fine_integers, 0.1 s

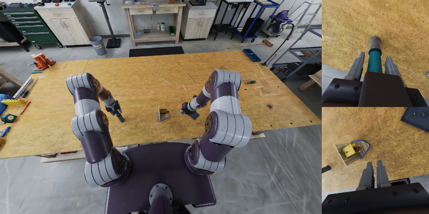R 416 -217 184, 23 30 -93, -27 -89 -36, 12. L 486 307 147, 0 0 -100, 27 -96 0, 51. Base. Camera 13 -7 916, 54 -6 -84, -10 -99 0
41634,-21734,18351,-27512,4462,-2605,1179,48648,30736,14667,31126,4227,-31,5118,0,0,0

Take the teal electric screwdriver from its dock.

41635,-21733,18349,-27513,4461,-2607,1179,48639,30766,14705,31126,4230,-27,0,9,-10,-1
